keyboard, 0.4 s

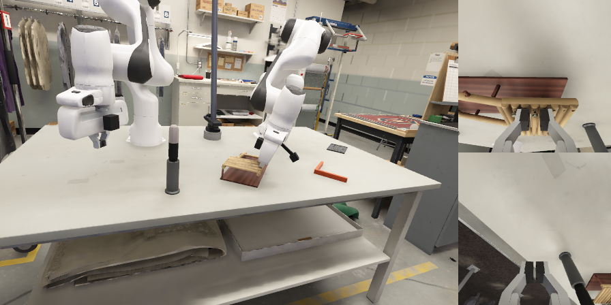R -328 235 642, 1 100 1, 28 -1 96, 3. L 160 329 851, -22 97 7, -29 1 -96, 13. Camera 406, 3 33 94, 100 -10 0

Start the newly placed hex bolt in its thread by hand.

R> z4 L> a3 r2 q31 l11
